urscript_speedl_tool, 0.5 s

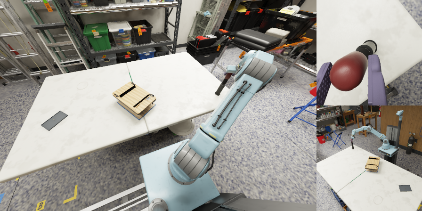R 570 487 690, 7 88 46, 99 1 -17, 46. Base. Camera 698, 0 78 62, 100 0 0

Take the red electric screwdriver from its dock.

speedl(in_tool([-0.006, -0.005, 0.013, 0.00, 0.00, 0.00]), a=5)
rq_move(94)
set_base([0.000, 0.000, 0.000])
